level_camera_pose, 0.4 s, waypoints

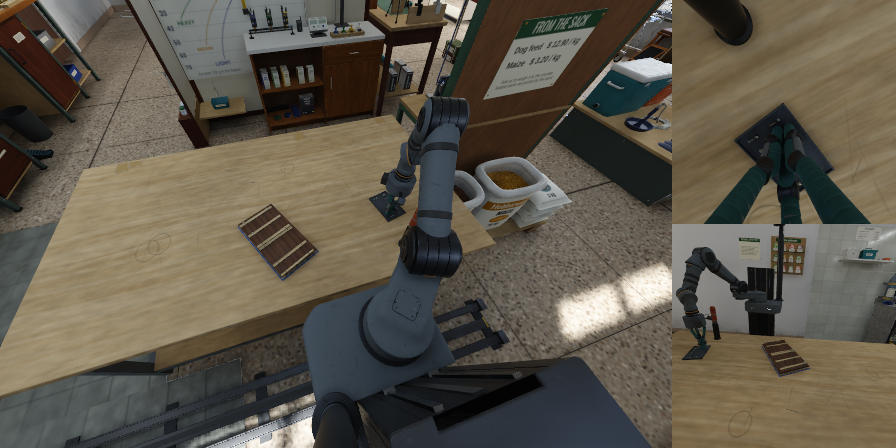R 229 771 588, -7 100 -4, -81 -8 -58, 4. Base. Camera 788, 0 83 56, 100 0 0
R557693397493600496419492442004 B500500500

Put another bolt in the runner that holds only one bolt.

R556689397493600496419492442000
